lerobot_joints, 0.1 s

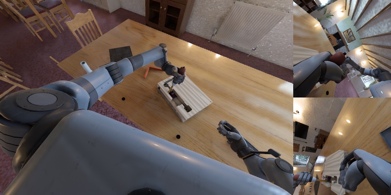R joints -49 52 10 124 131 -29 27, 360 -286 121, 35 94 1, 77 -29 -56, 0, tips 18 39 107, 24 50 109, 6 43 72, -13 41 64. L joints 52 23 -46 53 144 -99 6, 466 -24 227, -95 -25 17, -23 96 13, 0, tips 38 -59 105, 24 -37 70, 6 -36 69, -13 -33 63. Torso joints 674. Base. Head 21 62. Camera 110 23 649, 44 17 -88, 36 -93 0
{"right_j1.pos": -48.5, "right_j2.pos": 52.4, "right_j3.pos": 10.4, "right_j4.pos": 123.7, "right_j5.pos": 130.9, "right_j6.pos": -29.1, "right_j7.pos": 27.3, "right_grip.pos": 0, "right_thumb_x.pos": 17.6, "right_thumb_y.pos": 39.2, "right_thumb_z.pos": 107.4, "right_index_x.pos": 24.2, "right_index_y.pos": 50.0, "right_index_z.pos": 108.7, "right_middle_x.pos": 5.6, "right_middle_y.pos": 43.5, "right_middle_z.pos": 72.4, "right_ring_x.pos": -13.2, "right_ring_y.pos": 40.6, "right_ring_z.pos": 64.2, "left_j1.pos": 51.8, "left_j2.pos": 22.7, "left_j3.pos": -45.5, "left_j4.pos": 53.3, "left_j5.pos": 144.3, "left_j6.pos": -98.5, "left_j7.pos": 5.6, "left_grip.pos": 0, "left_thumb_x.pos": 38.2, "left_thumb_y.pos": -59.1, "left_thumb_z.pos": 104.7, "left_index_x.pos": 24.1, "left_index_y.pos": -36.8, "left_index_z.pos": 69.7, "left_middle_x.pos": 5.6, "left_middle_y.pos": -35.8, "left_middle_z.pos": 69.1, "left_ring_x.pos": -12.5, "left_ring_y.pos": -32.8, "left_ring_z.pos": 62.9, "t1.pos": 673.6, "forward.pos": 0.0, "left.pos": 0.0, "turn_left.pos": 0.0, "pan.pos": 21.0, "tilt.pos": 62.2}

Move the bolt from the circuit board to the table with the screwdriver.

{"right_j1.pos": -48.6, "right_j2.pos": 52.3, "right_j3.pos": 10.4, "right_j4.pos": 123.7, "right_j5.pos": 130.9, "right_j6.pos": -29.2, "right_j7.pos": 27.2, "right_grip.pos": 0, "right_thumb_x.pos": 17.8, "right_thumb_y.pos": 39.6, "right_thumb_z.pos": 107.2, "right_index_x.pos": 24.2, "right_index_y.pos": 49.6, "right_index_z.pos": 108.4, "right_middle_x.pos": 5.6, "right_middle_y.pos": 43.5, "right_middle_z.pos": 71.8, "right_ring_x.pos": -13.2, "right_ring_y.pos": 40.6, "right_ring_z.pos": 64.3, "left_j1.pos": 51.7, "left_j2.pos": 22.9, "left_j3.pos": -45.5, "left_j4.pos": 53.8, "left_j5.pos": 144.4, "left_j6.pos": -98.3, "left_j7.pos": 6.0, "left_grip.pos": 0, "left_thumb_x.pos": 37.2, "left_thumb_y.pos": -62.4, "left_thumb_z.pos": 103.2, "left_index_x.pos": 21.1, "left_index_y.pos": -44.8, "left_index_z.pos": 55.7, "left_middle_x.pos": 9.6, "left_middle_y.pos": -46.7, "left_middle_z.pos": 60.0, "left_ring_x.pos": -9.5, "left_ring_y.pos": -43.7, "left_ring_z.pos": 52.9, "t1.pos": 673.6, "forward.pos": 0.0, "left.pos": 0.1, "turn_left.pos": 0.0, "pan.pos": 21.0, "tilt.pos": 62.2}
